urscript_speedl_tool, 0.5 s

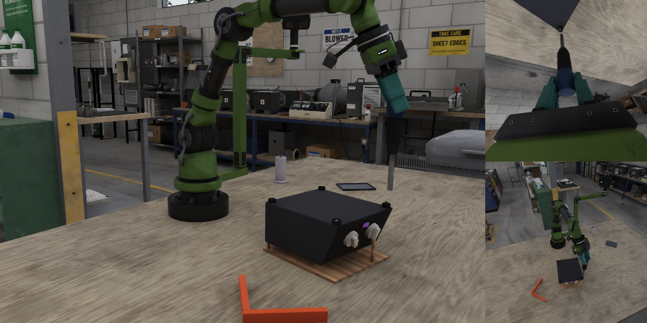R 303 56 839, 41 91 -4, 12 -1 99, 34. Camera 378, 0 20 98, 100 0 0

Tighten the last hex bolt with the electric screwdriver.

speedl(in_tool([0.024, -0.004, 0.031, 0.02, 0.02, -0.01]), a=5)
rq_move(253)
